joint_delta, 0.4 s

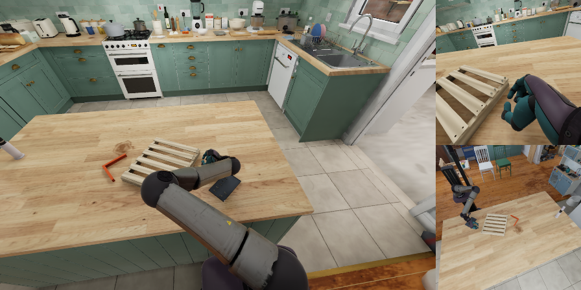R joints -50 80 -62 107 -28 -69 125, 616 152 48, 19 69 -70, 97 -23 4, 1, tips 18 35 107, 18 59 108, 6 44 74, -10 40 66, -21 39 60. Torso joints 633. Base. Camera 23 145 761, 70 -9 -71, -13 -99 0

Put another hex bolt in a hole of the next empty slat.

R565554398412324325353501i500500500m500500500r500500500l500500500 T504 B500500500
